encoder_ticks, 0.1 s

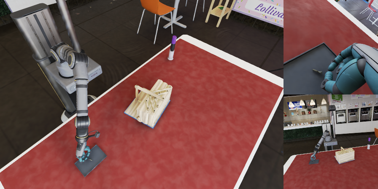R joints 0 65 -37 75 19 17 56, 596 -273 21, 25 8 -97, 25 -97 -2, 0, tips 14 31 89, 15 48 91, 5 36 59. Torso joints 516. Base. Camera 996 -296 946, -41 46 -79, 74 67 1
2043,2784,1632,2900,2261,2245,2685,0,14,31,89,15,48,91,5,36,59,516,0,0,2048

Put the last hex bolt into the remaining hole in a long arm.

2043,2784,1632,2900,2261,2245,2685,0,14,30,90,15,48,92,5,37,62,516,0,0,2048
